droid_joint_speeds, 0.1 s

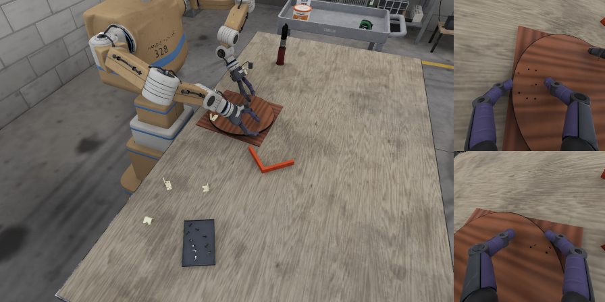R joints 94 26 -125 102 -10 -39 -132, 543 -97 31, 70 37 -61, 24 -93 -29, 50, tips 0 -33 146, 0 34 146. L joints 99 15 -120 117 -52 -50 -81, 454 98 30, 65 -21 -73, 0 -96 27, 50, tips 0 34 146, 0 -33 146. Torso joints 401. Base. Camera 759 -1006 824, -25 65 -71, 93 37 1

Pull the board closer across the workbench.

[0.00, -0.01, 0.00, -0.05, 0.01, 0.04, -0.01, 0.75, 0.000, 0.000, 0.000, 0.000, 0.000, 0.000, 0.00, 0.06, -0.02, -0.01, 0.09, 0.02, -0.11, 0.75, 0.000, 0.000, 0.000, 0.000, 0.000, 0.000, 0.001, 0.000, 0.000, 0.00]
